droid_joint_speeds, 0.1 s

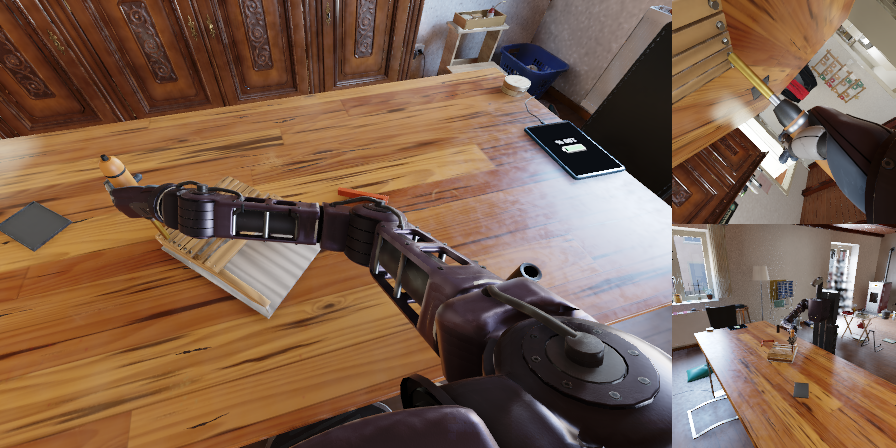R joints 55 10 -69 86 1 -33 -42, 621 143 190, 100 6 -8, -7 98 -19, 0, tips 16 59 95, 17 62 105, 4 35 103, -10 47 101, -23 57 92. Torso joints 626. Base. Head -24 53. Camera 118 -31 578, 55 -24 -80, -41 -91 0

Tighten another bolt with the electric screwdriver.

[0.00, 0.00, 0.00, 0.00, 0.00, 0.00, 0.00, 1.00, 0.000, 0.000, 0.000, 0.000, 0.000, 0.000, 0.000, 0.000, 0.000, 0.000, 0.000, 0.000, 0.000, 0.000, 0.000, 0.000, 0.000, 0.000, 0.00, 0.00, 0.00]
